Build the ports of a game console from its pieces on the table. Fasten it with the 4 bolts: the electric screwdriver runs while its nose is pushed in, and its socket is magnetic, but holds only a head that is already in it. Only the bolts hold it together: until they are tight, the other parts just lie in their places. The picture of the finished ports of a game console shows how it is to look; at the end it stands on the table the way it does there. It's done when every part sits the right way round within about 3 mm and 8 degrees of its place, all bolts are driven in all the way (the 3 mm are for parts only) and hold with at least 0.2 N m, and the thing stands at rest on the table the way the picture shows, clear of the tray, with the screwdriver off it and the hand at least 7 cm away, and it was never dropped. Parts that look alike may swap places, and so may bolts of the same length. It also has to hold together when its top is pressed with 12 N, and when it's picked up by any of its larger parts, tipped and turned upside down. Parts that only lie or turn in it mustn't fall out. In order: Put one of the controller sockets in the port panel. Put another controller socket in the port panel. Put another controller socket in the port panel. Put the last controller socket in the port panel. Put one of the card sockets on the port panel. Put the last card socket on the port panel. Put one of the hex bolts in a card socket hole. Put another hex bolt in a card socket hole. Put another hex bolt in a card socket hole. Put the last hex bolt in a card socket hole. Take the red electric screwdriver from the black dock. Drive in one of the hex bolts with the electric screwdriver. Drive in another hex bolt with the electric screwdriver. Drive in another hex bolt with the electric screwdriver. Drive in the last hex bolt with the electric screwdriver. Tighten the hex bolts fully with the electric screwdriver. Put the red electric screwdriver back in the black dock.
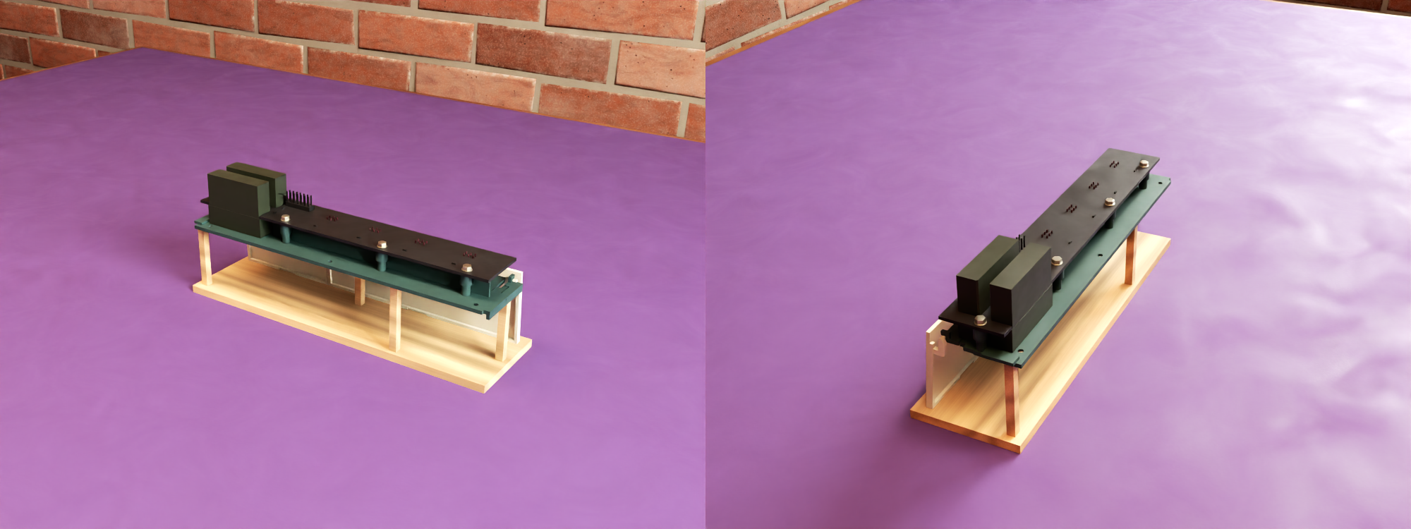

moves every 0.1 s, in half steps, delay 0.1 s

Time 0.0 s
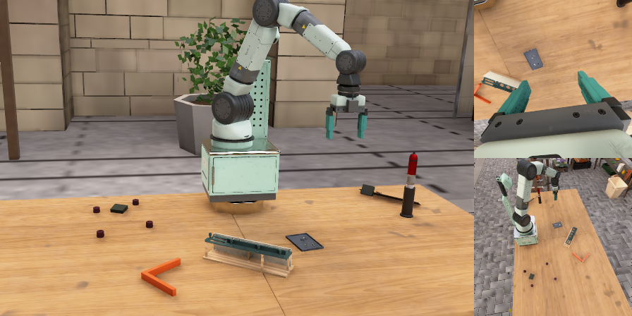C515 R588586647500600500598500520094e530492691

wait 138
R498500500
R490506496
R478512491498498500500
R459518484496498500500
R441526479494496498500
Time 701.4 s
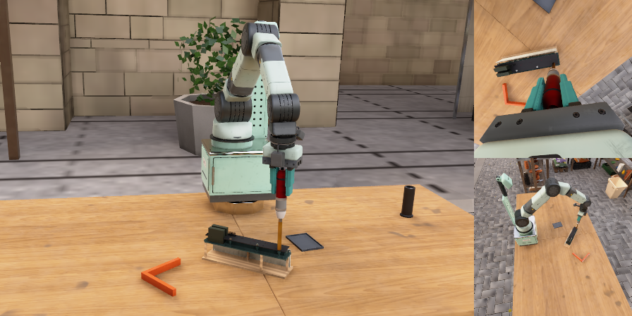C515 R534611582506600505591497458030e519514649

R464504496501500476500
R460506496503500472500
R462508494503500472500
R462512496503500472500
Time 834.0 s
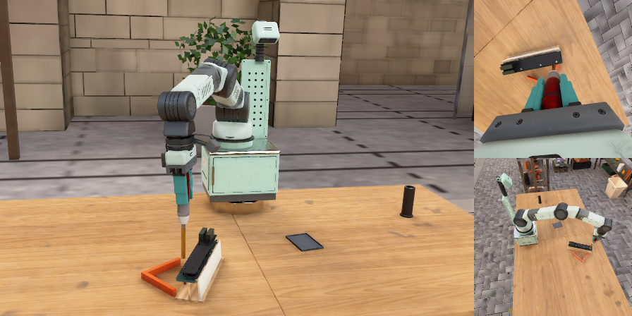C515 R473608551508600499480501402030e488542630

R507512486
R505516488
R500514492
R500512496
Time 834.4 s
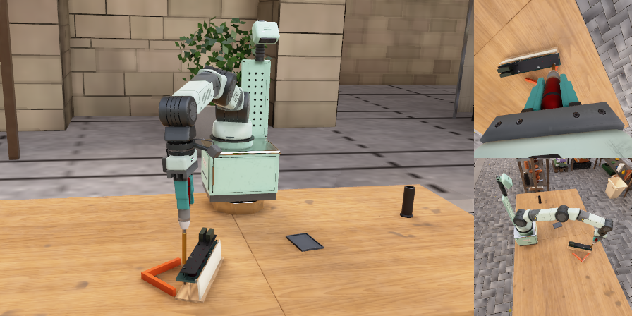C515 R474610549508600499480501402030e488547628

R500508498
hold
R498502500
R498502502
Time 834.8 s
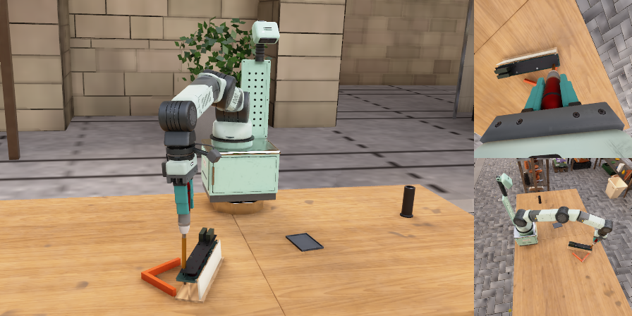C515 R473612548508600499480501402030e488548628

R500504502
R500508502
hold
R500510500
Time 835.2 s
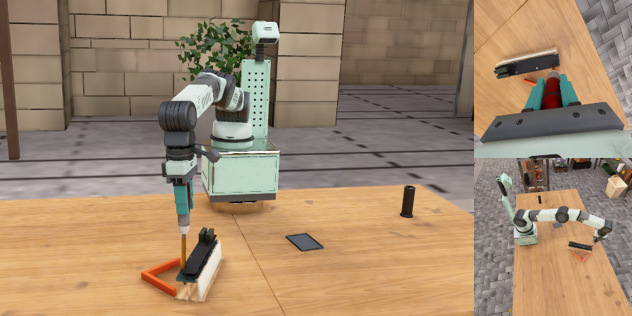C515 R473613548508600499480500402030e488548628

R500510500
R500510500
hold
hold
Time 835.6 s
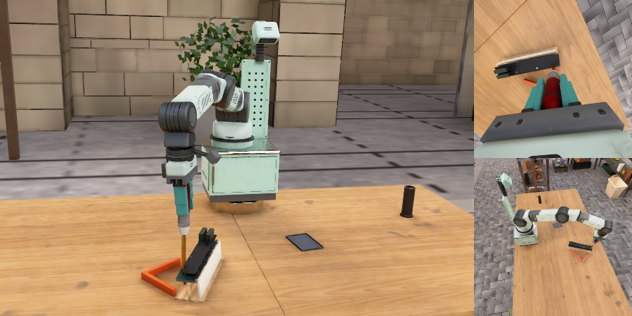C515 R473613548508600499480501402030e488548628

R502506500
R500506502
hold
R498504502
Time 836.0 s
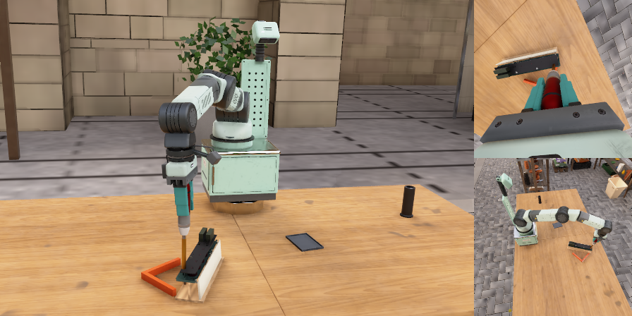C515 R473614548508600499480501402030e488548628

hold
R500504500
hold
R500502500
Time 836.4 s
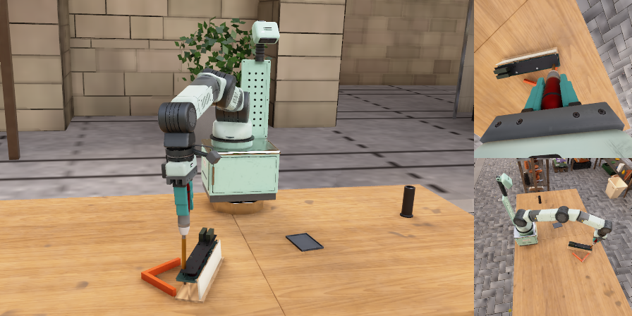C515 R473613548508600499480501402030e488548628

hold
R500502500
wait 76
R500504500
R500506500
R500512500
R500516502
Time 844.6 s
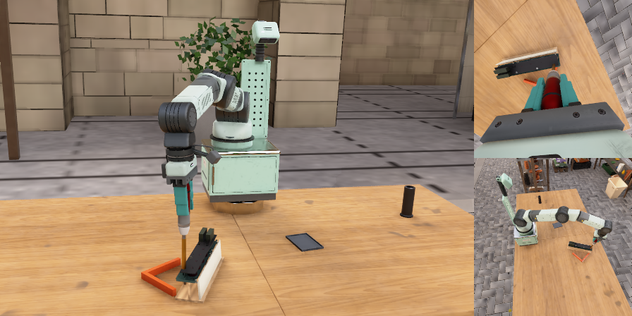C515 R473613548508600499480501402030e488548628

R500520502
R500522502
R500524502
hold
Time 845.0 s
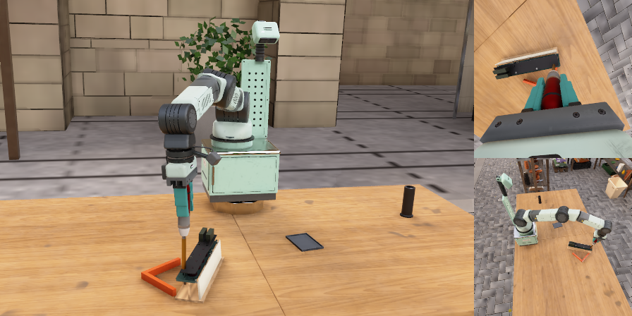C515 R473614548508600499480501402030e488548628

hold
hold
hold
hold
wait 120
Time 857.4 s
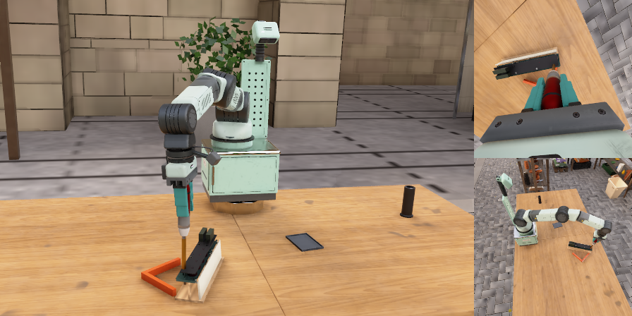C515 R473614548508600499480500402030e488547628

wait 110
R500522502
R500518502
R502514502
R502508502500500502500
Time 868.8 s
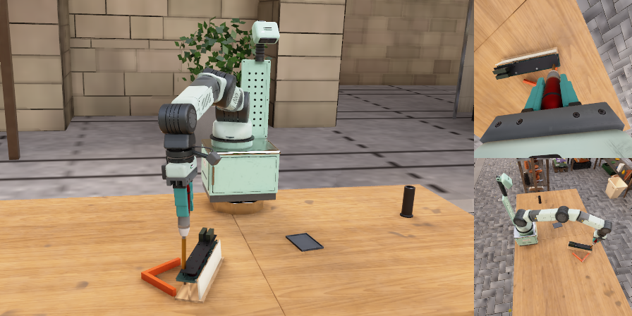C515 R473614548508600499480500402030e488547628

R506502502500500506500
R512498503498500510500
R520500507495500516500
R528498511493500522500
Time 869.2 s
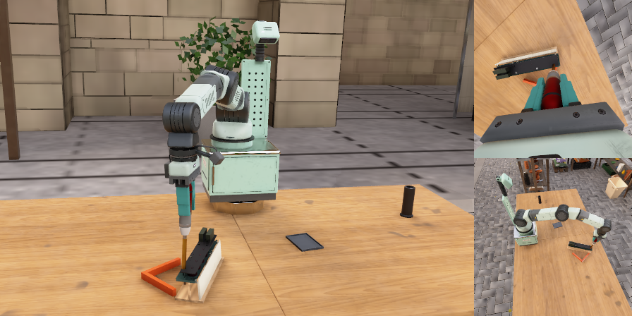C515 R475614549505600498480499402030e491544629

R533502514491500526500
R535506514491500526500
R537508514491500528500
R535510514491500528500
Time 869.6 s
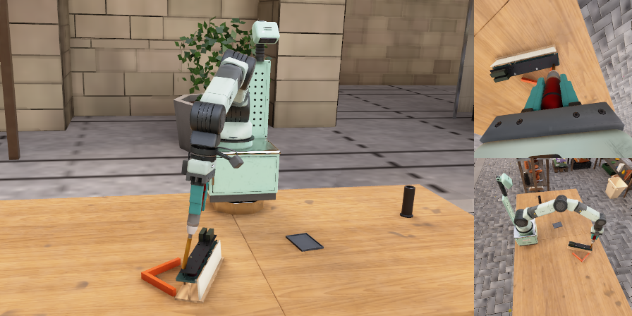C515 R481614551488599491481489402030e504534633

R531510513493500526500
R525506513493500522500
R524496511495500516500
R524482509498500510500
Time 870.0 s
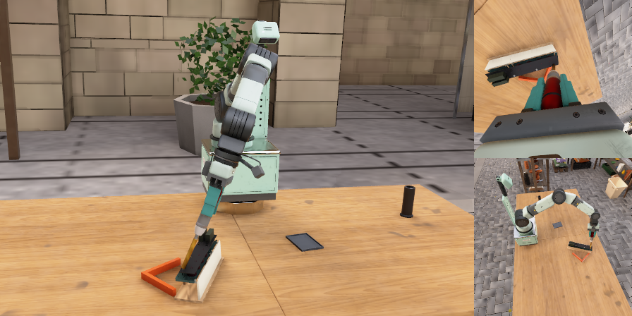C515 R488616554469594485484479404030e519530637

R534474512500494504500
R547470516502488500500
R569474523502478498500
R589482530502470496500
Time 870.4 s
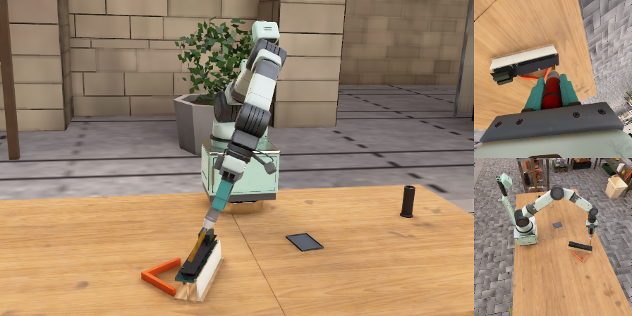C515 R496611557467593482490478403030e526524643

R599490535502466496500
R604492539504464494500
R608494543504462494500
R602494543504462494500
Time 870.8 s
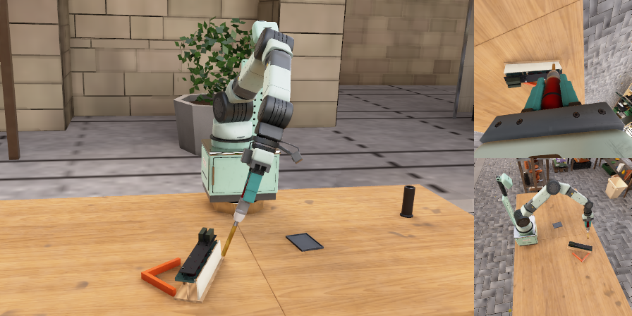C515 R514610563474594477511480403030e530518649

R600496543504462496500
R598498543506462496500
R596498544506462496500
R598496549506462496500
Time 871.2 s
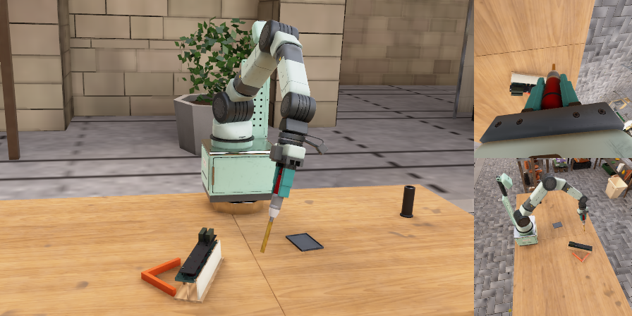C515 R537609573485595474539482410030e534512658

R600494555506462496500
R598494557506464496500
R592492554506464496500
R592492556506462496500
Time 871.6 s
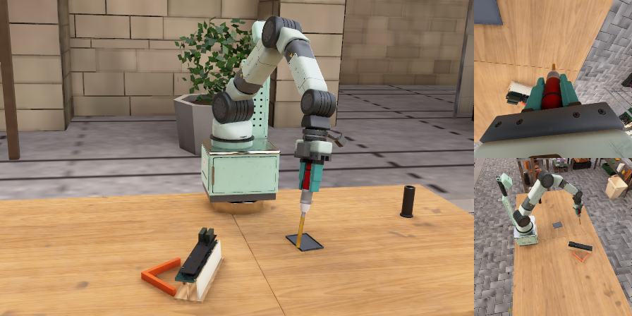C515 R555608583493597475559484421030e536509663

R589492560506462498500
R591494568506464498500
R593492570506464500500
R589494566506464500500
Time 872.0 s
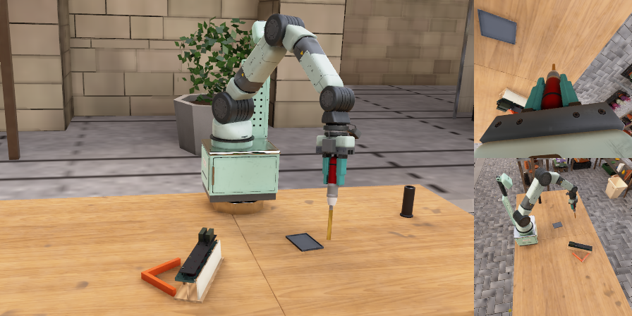C515 R574607595501598479578486439030e539507668

R587494570506462500500
R587492576506462498500
R585490578506464500500
R587492576506464500500
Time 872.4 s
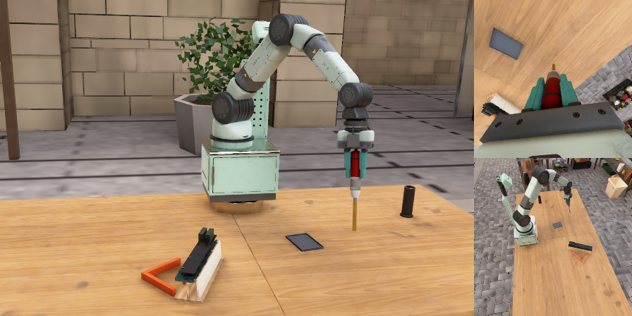C515 R592606610506599484591488461030e543506672

R583492578506462502500
R579490578506464502500
R576490582508464502500
R578494582506462502500
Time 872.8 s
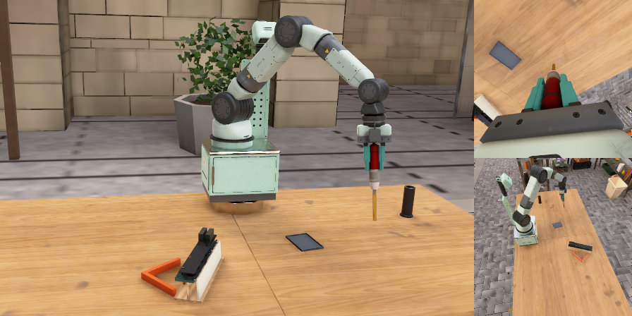C515 R609604626508599490599491486030e548507676

R578496586506462502500
R578496590506462502500
R574494589506464504500
R570494587504464504500
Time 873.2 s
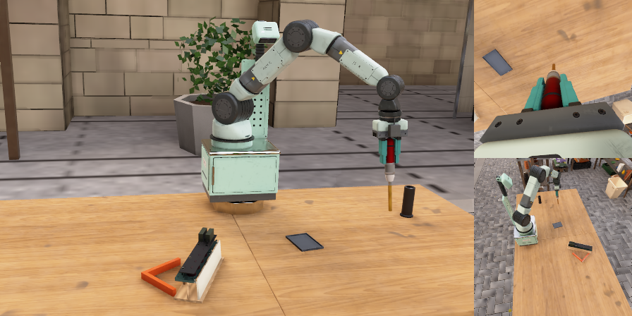C515 R625604644507600496599493513030e555511679

R568496589504462504500
R564500591504462504500
R560498589504464504500
R562494591504462504500
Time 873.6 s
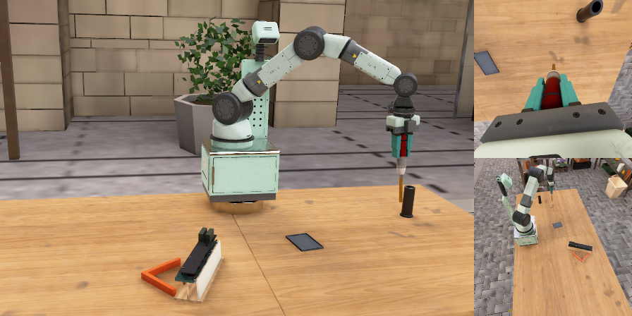C515 R639603662504600501592496538030e563517684

R560490585504462504500
R560492587504462506500
R556492591502462506500
R550492592502462506500
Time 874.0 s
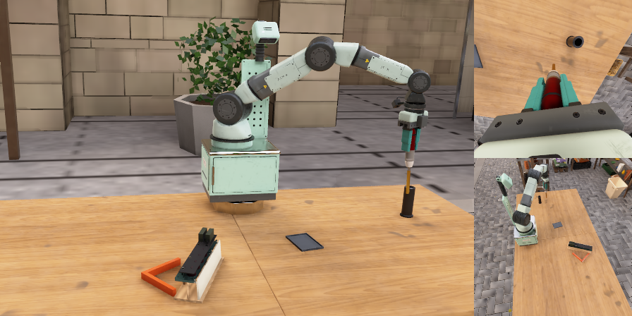C515 R652602680500600504579498562030e573526690

R544492586502466504500
R535494572502472504500
R525494555502478502500
R518496539500484502500
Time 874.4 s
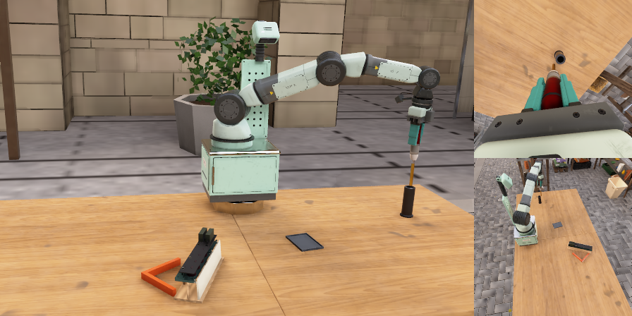C515 R661600698495600504562500579030e583539700

R511498521500492502500
hold
hold
hold
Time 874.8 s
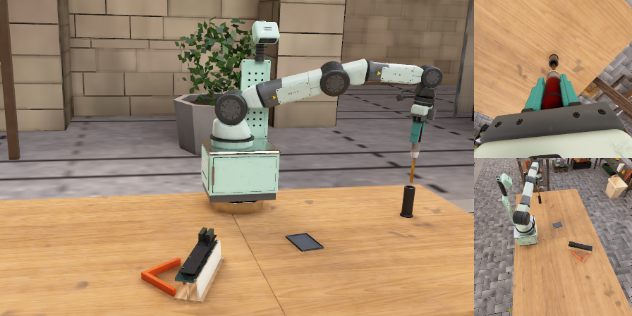C515 R664600703493600504556501583030e587547704

hold
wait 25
R498504500
R498512502
R498526500500498498500
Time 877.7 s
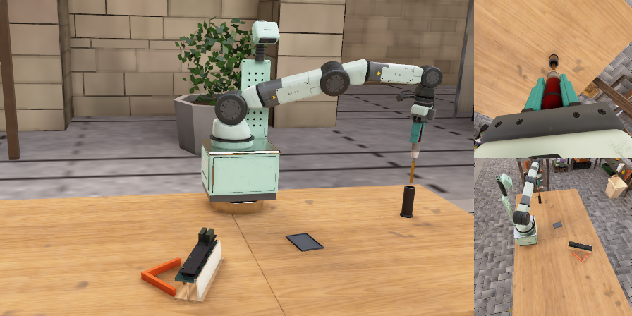C515 R663601703493600504556501583030e586546704

R498538500
R498552498
R500560498
R498566498
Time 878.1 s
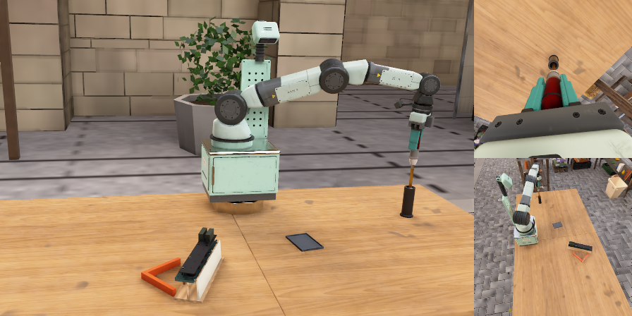C515 R663608703494600504555500584030e586544703

R498566500
R500562500
R504550500
R502538500
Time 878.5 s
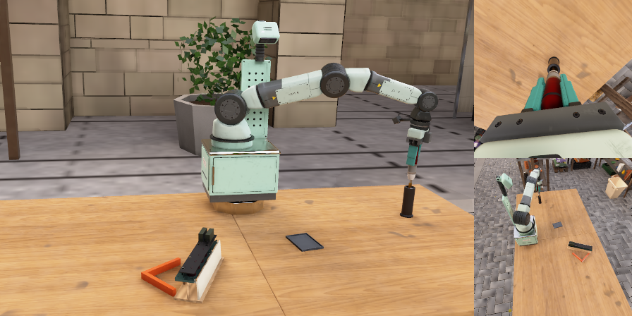C515 R663622703494600504555500584030e587548702

R500528500
R500518500
R500514500
R498510500
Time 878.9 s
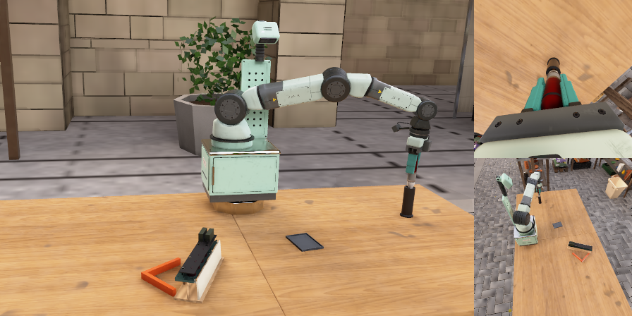C515 R663629703494600504555500584030e588552701

R498506500
R498502500
hold
hold
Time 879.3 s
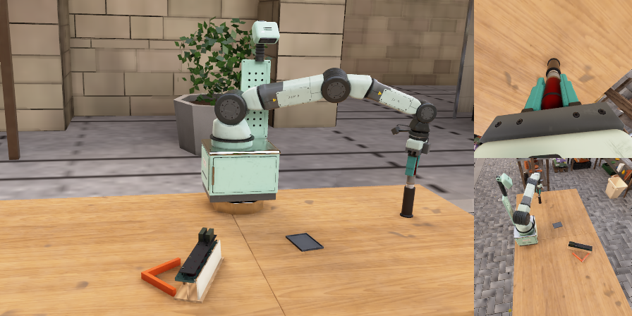C515 R663631703494600504555500584030e588552701

hold
hold
hold
R500500500500500500522
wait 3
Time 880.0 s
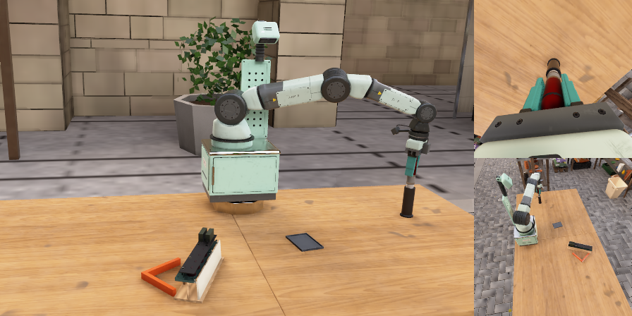C515 R663631703494600504555500584041e588552701

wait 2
R500500502
R500494502
R498484500
R498472498
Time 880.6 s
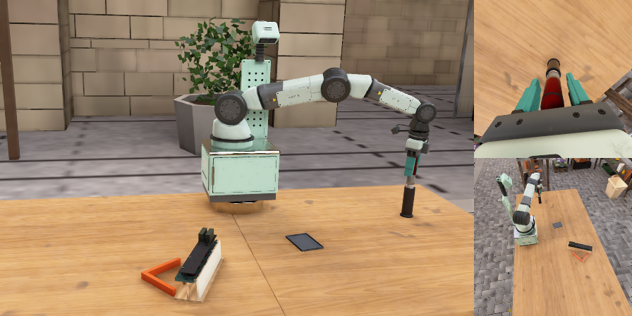C515 R663630703494600504555500584052e587551701

R500460498
R500446502
R498438504
R498436502
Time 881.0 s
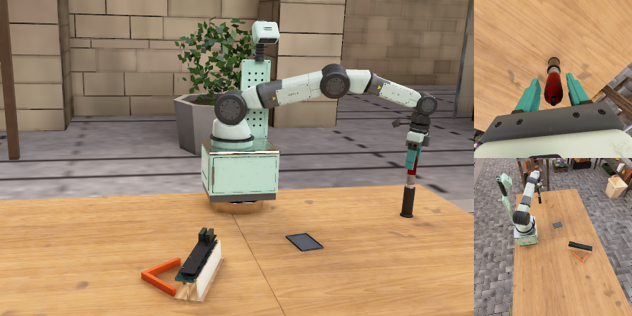C515 R663623703494600504555500584052e587548701

R500448500
R500462500
R500474500
R500486500
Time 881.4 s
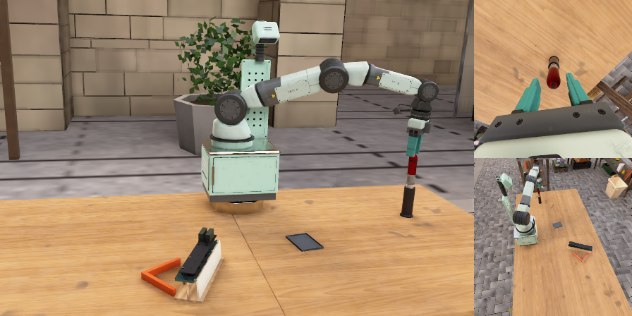C515 R663611703494600504555500584052e585543702

R500496500
hold
hold
hold
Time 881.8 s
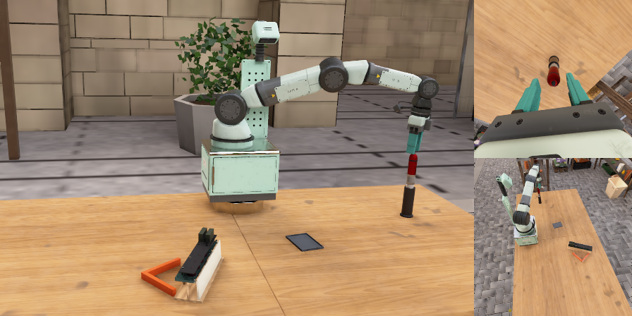C515 R663610703494600504555500584052e585543702

hold
hold
hold
hold
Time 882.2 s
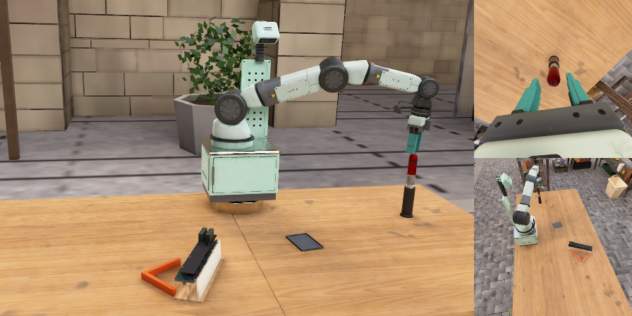C515 R663610703494600504555500584052e585543702

hold
hold
hold
hold
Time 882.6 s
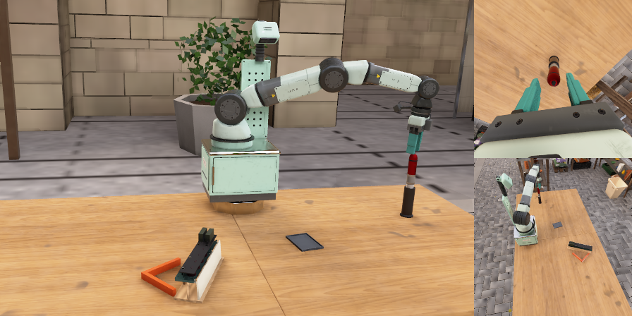C515 R663610703494600504555500584052e585543702

done
